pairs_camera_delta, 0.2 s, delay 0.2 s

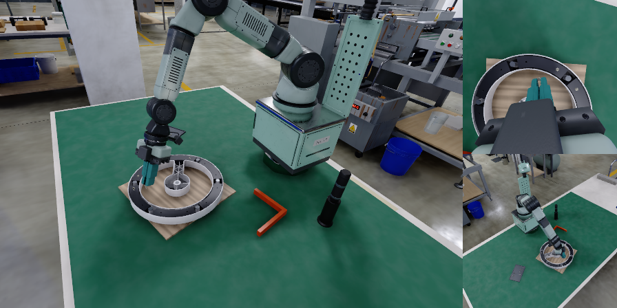R -258 82 779, -25 94 24, -87 -33 38, 6. Camera 616, 6 -81 -58

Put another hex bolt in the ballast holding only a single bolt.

position x=+2 y=+33 z=-36 rotation rx=-7.9 ry=-2.9 rz=+3.3 grip=-6
